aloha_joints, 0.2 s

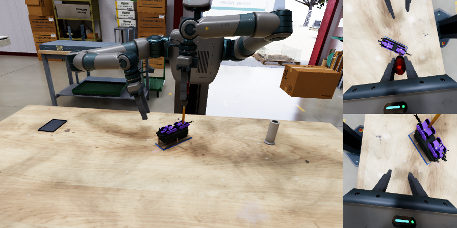R joints 74 61 -71 130 -86 84 -23, 461 -233 80, 0 28 -96, 100 1 0, 60. L joints 112 9 -97 96 112 -85 -20, 535 -56 213, 0 0 -100, -97 24 0, 30. Torso joints 579. Base. Camera 1369 -67 527, -90 -4 -44, -7 100 4
[1.957, 0.163, -1.695, 1.673, 1.949, -1.482, -0.347, 0.24, 1.297, 1.060, -1.241, 2.262, -1.507, 1.463, -0.400, 0.47, 0.579, 0.000, 0.000, 0.000]

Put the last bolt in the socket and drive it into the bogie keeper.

[1.953, 0.164, -1.698, 1.677, 1.944, -1.477, -0.346, 0.16, 1.298, 1.060, -1.241, 2.261, -1.505, 1.464, -0.401, 0.47, 0.579, 0.000, 0.000, 0.000]
